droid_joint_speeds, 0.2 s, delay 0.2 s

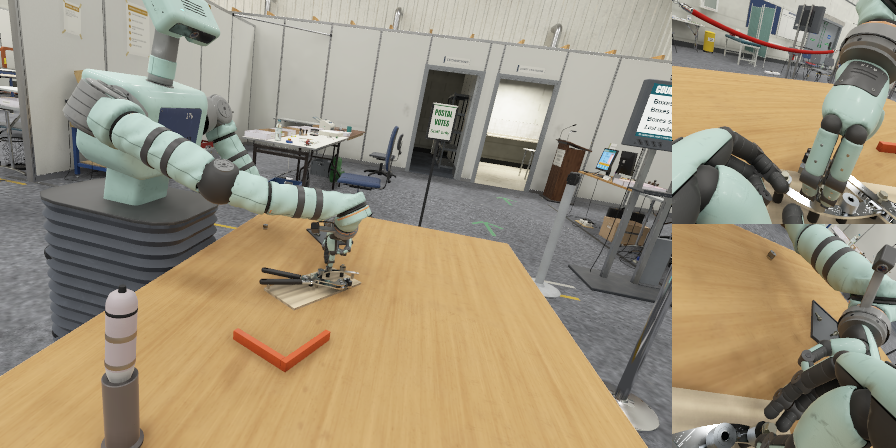R joints 77 20 -52 41 129 -95 -55, 581 -32 51, -1 0 -100, -35 94 1, 11, tips 13 28 104, 20 51 105, 6 51 105. L joints 38 12 -9 76 87 -67 30, 574 16 55, -22 -84 -50, -97 26 0, 5, tips 15 -27 90, 15 -52 92, 5 -36 62. Torso joints 205. Base. Camera 739 -944 449, -16 94 -30, 97 21 14

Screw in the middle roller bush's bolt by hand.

[-0.01, 0.02, 0.00, 0.03, -0.01, 0.01, 0.02, 0.98, 0.000, 0.009, -0.009, 0.000, 0.000, 0.000, 0.003, -0.005, -0.002, 0.00, 0.00, 0.00, 0.00, 0.00, 0.00, 0.00, 0.95, 0.000, 0.000, 0.000, 0.000, 0.000, 0.000, 0.000, 0.000, 0.000, 0.000, 0.000, 0.000, 0.00]
